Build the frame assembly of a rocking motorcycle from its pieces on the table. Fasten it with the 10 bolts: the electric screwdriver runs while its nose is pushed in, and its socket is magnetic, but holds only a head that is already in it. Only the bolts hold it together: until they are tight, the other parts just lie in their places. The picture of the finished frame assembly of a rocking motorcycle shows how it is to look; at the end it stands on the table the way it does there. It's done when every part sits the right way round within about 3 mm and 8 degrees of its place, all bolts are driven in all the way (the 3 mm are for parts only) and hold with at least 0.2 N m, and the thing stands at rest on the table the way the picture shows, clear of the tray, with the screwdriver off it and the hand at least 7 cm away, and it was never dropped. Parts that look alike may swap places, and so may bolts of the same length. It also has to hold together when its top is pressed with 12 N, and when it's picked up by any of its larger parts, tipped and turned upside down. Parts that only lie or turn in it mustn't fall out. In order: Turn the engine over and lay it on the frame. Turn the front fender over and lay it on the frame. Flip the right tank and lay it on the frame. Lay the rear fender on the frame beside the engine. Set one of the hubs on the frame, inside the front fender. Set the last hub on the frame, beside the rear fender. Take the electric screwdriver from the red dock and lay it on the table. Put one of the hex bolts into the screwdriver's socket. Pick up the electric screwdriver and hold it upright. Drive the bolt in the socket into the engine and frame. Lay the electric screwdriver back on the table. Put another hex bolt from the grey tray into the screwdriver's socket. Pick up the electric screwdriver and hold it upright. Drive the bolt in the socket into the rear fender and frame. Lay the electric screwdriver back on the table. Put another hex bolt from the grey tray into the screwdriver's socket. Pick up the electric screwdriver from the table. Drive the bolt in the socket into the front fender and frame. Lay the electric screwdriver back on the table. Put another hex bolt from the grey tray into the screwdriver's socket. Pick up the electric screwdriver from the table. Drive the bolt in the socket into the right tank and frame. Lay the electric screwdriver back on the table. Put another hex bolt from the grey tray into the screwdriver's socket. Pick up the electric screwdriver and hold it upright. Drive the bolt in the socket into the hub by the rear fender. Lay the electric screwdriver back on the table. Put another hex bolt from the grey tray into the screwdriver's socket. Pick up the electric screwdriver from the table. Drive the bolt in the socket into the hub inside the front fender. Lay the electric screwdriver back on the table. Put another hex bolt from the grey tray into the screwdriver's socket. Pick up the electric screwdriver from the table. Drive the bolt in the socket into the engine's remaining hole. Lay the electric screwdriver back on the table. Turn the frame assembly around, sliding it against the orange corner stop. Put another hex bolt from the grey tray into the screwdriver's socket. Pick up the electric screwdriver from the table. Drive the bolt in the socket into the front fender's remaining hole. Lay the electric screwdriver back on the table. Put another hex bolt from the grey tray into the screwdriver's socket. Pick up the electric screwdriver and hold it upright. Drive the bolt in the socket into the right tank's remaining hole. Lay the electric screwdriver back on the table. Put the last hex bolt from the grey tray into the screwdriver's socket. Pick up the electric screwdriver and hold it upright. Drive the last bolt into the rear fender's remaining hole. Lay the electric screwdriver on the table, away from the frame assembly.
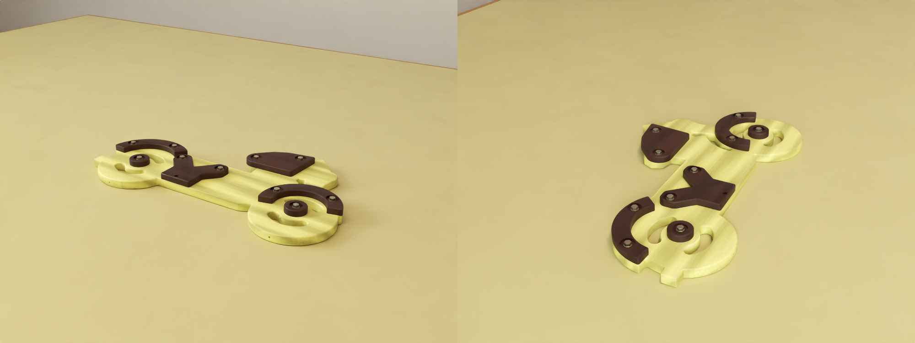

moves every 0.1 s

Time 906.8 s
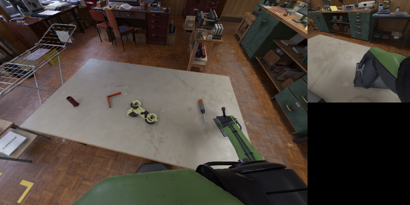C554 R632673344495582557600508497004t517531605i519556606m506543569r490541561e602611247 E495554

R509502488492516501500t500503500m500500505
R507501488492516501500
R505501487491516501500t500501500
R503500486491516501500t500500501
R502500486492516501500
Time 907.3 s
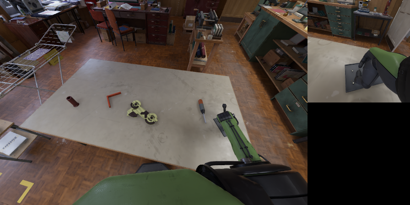C554 R635673337508590543594507467003t517534606i518560608m506543575r490541566e599613252 E495554

R501500486492516502500
R499500486492516502500
R497500485491516502500
R497500484491516502500
R495500484491516502500
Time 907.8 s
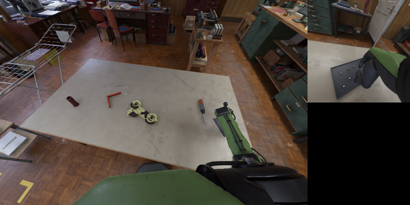C554 R635674329515595526580503440003t517534606i518560608m506543575r490541566e596614259 E495554

R493500484491515502500
R491500485491514502500
R491502486492513502500
R492507488494510502500
R494509491496507502500
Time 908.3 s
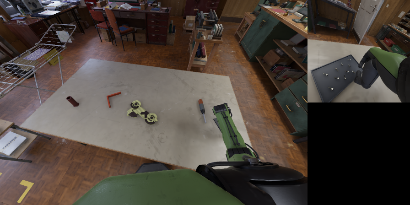C554 R631676321516598510565497424003t517534606i518560608m506543575r490541566e592615265 E495554

R497506495498504501500
hold
hold
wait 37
R500501500
R501503501
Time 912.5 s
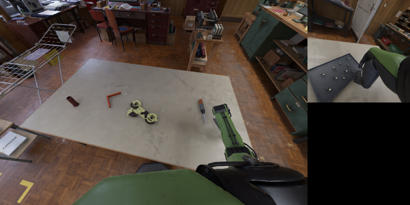C554 R630677320515598508563497423003t517534606i518560608m506543575r490541566e591615266 E495554

R503506503500500501500
R505509505501500502500
R506511506
R504511504501500501500
R501510501501500501500
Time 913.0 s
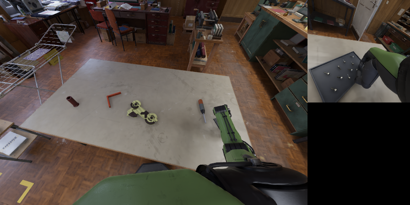C554 R632682322513599510563500423003t517534606i518560608m506543575r490541566e590615270 E495554

R500508500501500501500
R500506500
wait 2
Rt500502500i500498500
Ri500498499m500500499
Rt501504498i501496498m500500497r500500498
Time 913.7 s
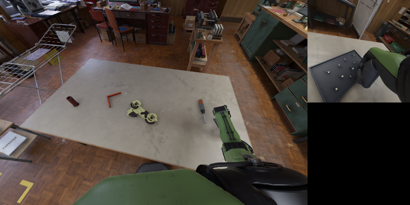C554 R633684323512599511563501423001t518535606i518559607m506543574r490541566e589615271 E495554

Rt501505498i501495498r500500497
Rm500500497
Rt500504499i500497499m500500497r500500497
Ri500498499m500500497r500500497
Rt500503499i500498500m500500497
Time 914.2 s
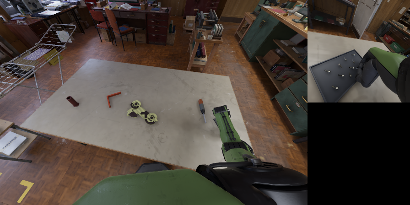C554 R632684323512599511563501423000t518540604i519554605m506543569r490541561e589615271 E495554

Rt500503499i500498500m500500497r500500497
Ri500497499m500500497
Rt500504499m500500497r500501497
Ri501497499
Rm500501498r500501498
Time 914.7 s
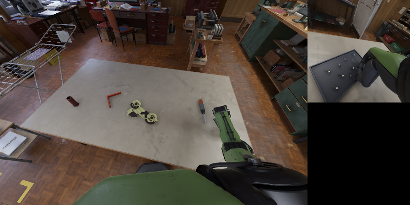C554 R632684323512599511563501423000t518540604i519554606m506543565r490542557e589615271 E495554

Ri501496499r500501499
Rr500501499
R501501499i500496498m500501499r500501499
Rt500505498i500496498
hold
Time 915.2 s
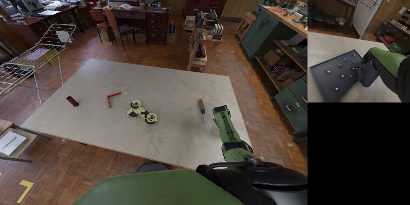C554 R633684323512599511563501423000t518540605i519554606m506545563r490543556e589615271 E495554

R500500499t500504498
R500496498t500503499
R500490498499500499500i501497499
R500482499498501498500
R500477500498501498500
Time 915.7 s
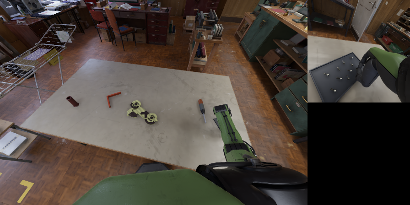C554 R632679322514599509563498422000t518540605i520553607m506545563r490543555e590615269 E495554

R500476501497502498500
R500480500497503499500r500500501
R500489501t500502499m500500501
R500497500
Ri500498498
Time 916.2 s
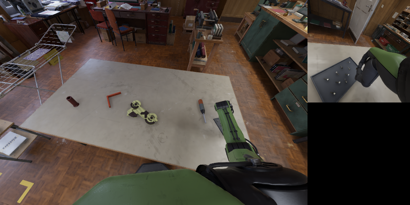C554 R633673322515599506561495421000t518540605i520553607m506545564r490543556e592613270 E495554

hold
hold
hold
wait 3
Ri500497499
hold
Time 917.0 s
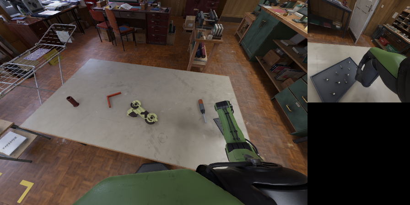C554 R633673322515599506561495421000t518540605i519554607m506545564r490543556e592613270 E495554

Rm500500501r500500501
hold
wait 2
Ri501497498
hold
hold
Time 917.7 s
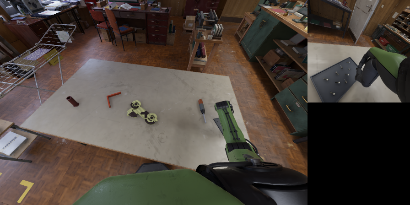C554 R633673322515599506561495421000t518540605i519553607m506545564r490543557e592613270 E495554

hold
hold
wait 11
Rt501502500
hold
hold
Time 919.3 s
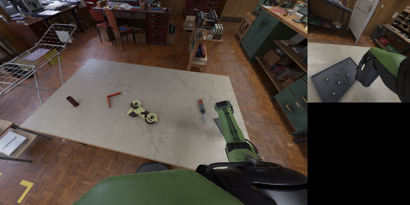C554 R633673322515599506561495421000t519540606i520553607m506545565r490543557e592613270 E495554

Rt500503499
hold
hold
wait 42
Rt501503499
hold
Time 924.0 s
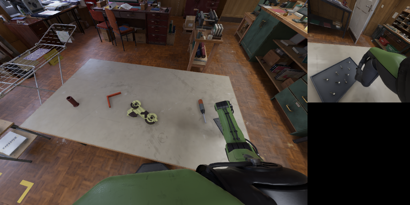C554 R633673322515599506561495421000t519540606i520553607m506545565r490543557e592613270 E495554

hold
hold
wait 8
R497500501500499501500
R492500505500497502500
R486501510500493504500
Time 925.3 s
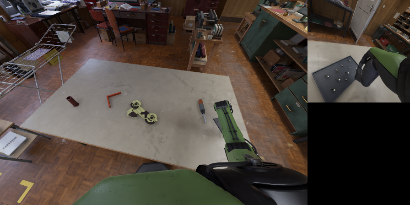C554 R630673324513599506563496422000t519541606i520553607m506545565r490543557e591614270 E495554

R479501515501490506500
R474501518501488507500t500502499
R471500519501487508500
R470499519501487508500
R469499519501487508500
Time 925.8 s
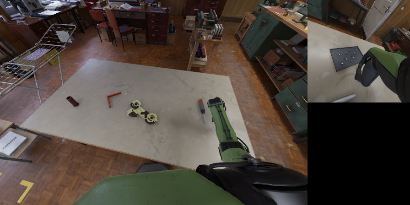C554 R616673333499600508578506438000t519541606i520553607m506545565r490543557e586616271 E495554

R472498518502487507500
R475498515502489506500
R482498510501492504500
R490499506
hold
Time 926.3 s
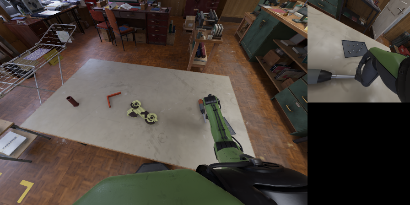C554 R606672338490599509586513450000t519541606i520553607m506545565r490543557e582618272 E495554

hold
R500500500500500500500
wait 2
B500500497
R503501497500501499500 B500500487
R510502491499503498500 B500500470
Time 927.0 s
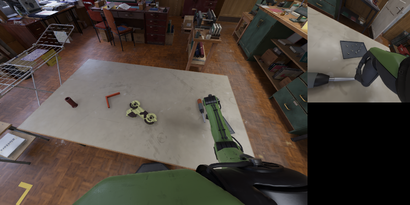C554 R608672337491599509585513449000t519541606i520553607m506545565r490543557e582618273 E495554

R519503484498505496500 B500500452
R523503481498506495500 B500500440
R521504481498506495500 B500500433
R515503486499505496500 B500500431
R508501492 B500500434
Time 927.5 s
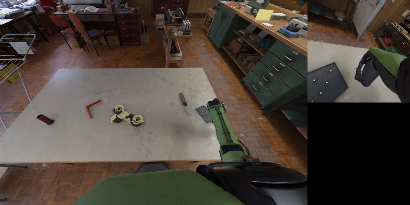C554 R616674330499600507581505442000t519541606i520553607m506545565r490543557e586617269 E495554

R501499498 B500500443
R493498505500498501500 B500500457
R485497513501496503500 B500500474
R479495519502494505500
R477495520502493505500
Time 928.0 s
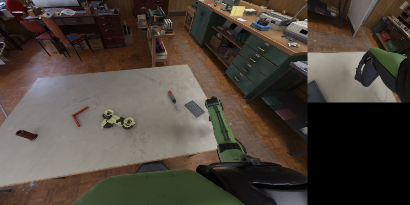C554 R611673335494599508584510447000t519541606i520553607m506545565r490543557e585618270 E495554

R481497516502494504500
R488499509501497503500
hold
hold
R500500501
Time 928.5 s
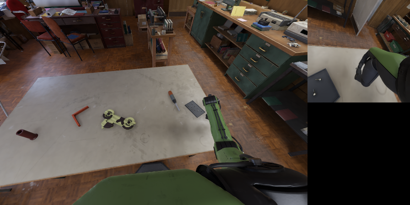C554 R606672338490599509586513450000t519541606i520553607m506545565r490543557e582618272 E495554

hold
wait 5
Rt499502499
hold
hold
R496500502500498501500
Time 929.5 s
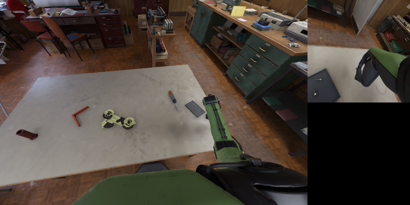C554 R606672338490599509586514450000t518540606i520553607m506545565r490543557e582618273 E495554

R489500506501495502500
R481500510502491504500
R474500513502487505500
R468500515503485506500
R466500516504484506500
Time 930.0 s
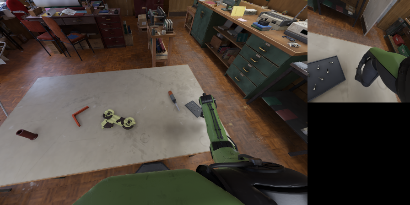C554 R596672343481598510592521467000t518540606i520553607m506545565r490543557e578620273 E495554

R465500515504483506500
R464499514505483506500
R464498514505483505500
R464498514506484505500
R464501514506484505500
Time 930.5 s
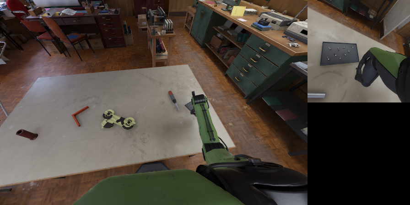C554 R577671350468594510595532498000t518540606i520553607m506545565r490543557e570624272 E495554

R463507513507484505500
R463513513507484505500
R465519512505486505500t500503499
R471521511504490505500
R481516512502495503500
